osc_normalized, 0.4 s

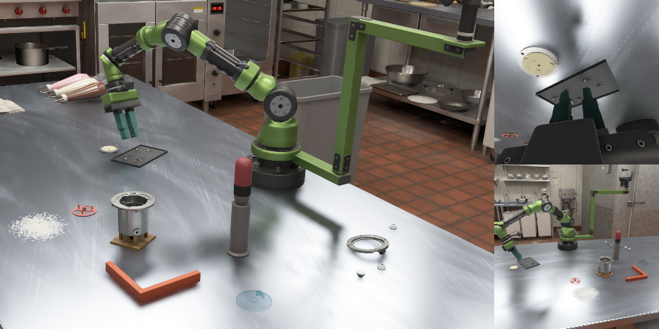R 250 -360 54, -5 43 -90, -99 -13 -1, 20. Camera 1037 1230 657, -57 -74 -36, -81 59 6

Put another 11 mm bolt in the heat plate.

[-0.007, 0.040, 0.003, -0.382, -0.151, 0.677, 0.57]
